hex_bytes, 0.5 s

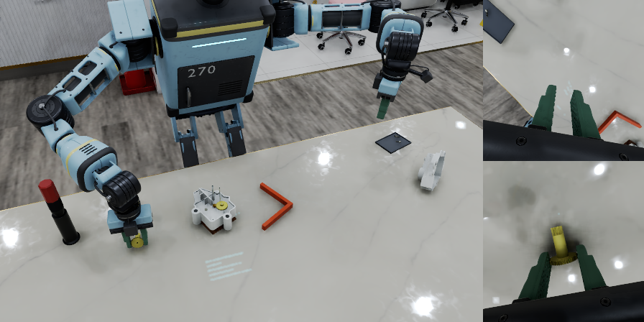R -296 888 652, 1 100 -3, 98 0 22, 35. L 421 644 942, 0 100 1, -47 1 -88, 21. Camera 910, 0 67 75, 100 0 0

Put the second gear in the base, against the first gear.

7FA80E7777F27FD800C717798A87E378E7FE7B1C5E
